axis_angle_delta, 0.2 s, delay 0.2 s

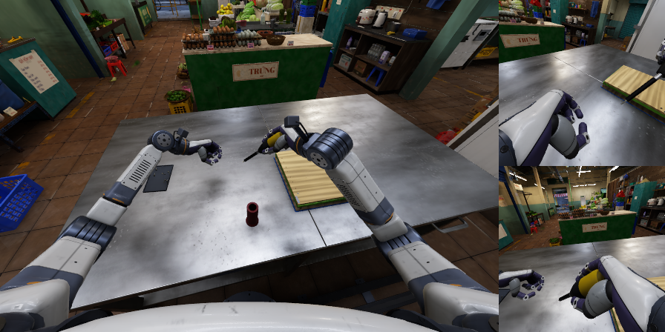R 548 -57 232, 22 65 -73, 97 -18 13, 27, tips 15 24 124, 23 65 125, 5 66 125, -10 43 56, -22 42 51. L 601 124 105, -27 -63 -72, -93 38 2, 1, tips 18 -35 107, 18 -59 108, 6 -44 72, -10 -41 64, -21 -39 59. Base. Head 0 48. Camera 129 0 597, 67 0 -74, 0 -100 0

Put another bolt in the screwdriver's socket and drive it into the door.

right position: -0.9 -3.6 -0.6; rotation: -0.84 0.21 0.49 13.0; gripper: 1.2; thumb: 0.3 2.9 -1.0; index: -0.2 -1.2 -0.3; middle: 0.0 -1.2 -0.4; ring: 0.0 0.0 0.0; little: 0.1 -0.1 0.1
left position: 0.8 9.3 -2.1; rotation: 0.61 -0.37 -0.70 17.8; gripper: 0.3; thumb: 0.0 0.1 0.0; index: 0.0 -0.1 0.0; middle: 0.0 0.0 0.1; ring: 0.0 0.0 0.2; little: 0.0 0.0 0.0
base: 0.0 0.0 0.0
